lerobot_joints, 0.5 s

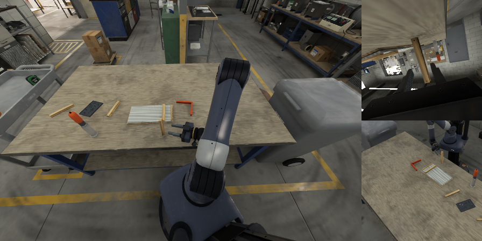R joints 42 56 127 90 82 -3, 384 5 89, 66 74 -14, -74 67 0, 46. Torso joints 430. Base. Camera 8 121 688, 55 -25 -80, -42 -91 0
{"j1.pos": 42.1, "j2.pos": 55.6, "j3.pos": 127.2, "j4.pos": 90.1, "j5.pos": 81.6, "j6.pos": -2.9, "grip.pos": 42, "t1.pos": 430.0, "forward.pos": 0.0, "left.pos": 0.0, "turn_left.pos": 0.0}

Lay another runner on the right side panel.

{"j1.pos": 30.7, "j2.pos": 57.7, "j3.pos": 125.8, "j4.pos": 101.6, "j5.pos": 83.3, "j6.pos": -3.4, "grip.pos": 36, "t1.pos": 430.0, "forward.pos": -0.1, "left.pos": -0.2, "turn_left.pos": 0.0}
